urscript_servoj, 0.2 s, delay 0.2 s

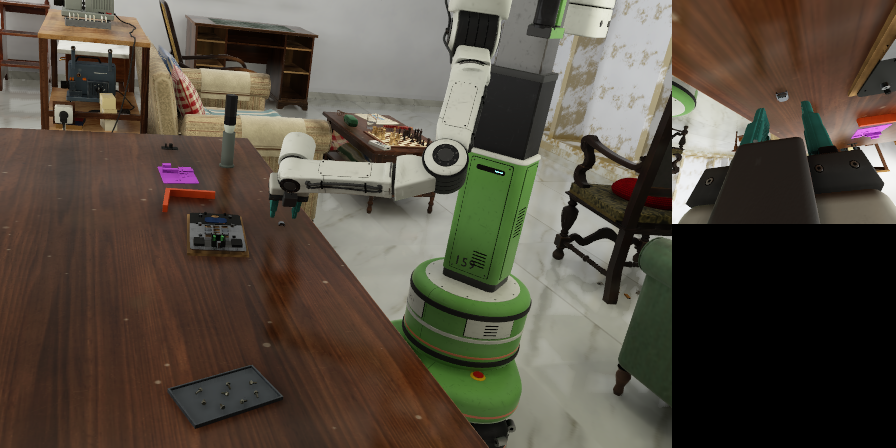R joints -30 46 97 88 -78 -74 -102, 613 -292 44, -38 -38 -84, 71 -70 0, 44. Torso joints 485. Base. Camera 1862 640 629, -79 -49 -36, -56 82 13
servoj([-0.5159, 0.8052, 1.6993, 1.5290, -1.3637, -1.2950, -1.7886])
rq_move(136)
set_torso([0.485])
set_base([0.000, 0.000, 0.0000])

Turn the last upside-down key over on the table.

servoj([-0.5447, 0.6449, 1.6049, 1.2368, -1.6897, -1.3836, -1.3526])
set_base([0.000, 0.000, 0.0001])
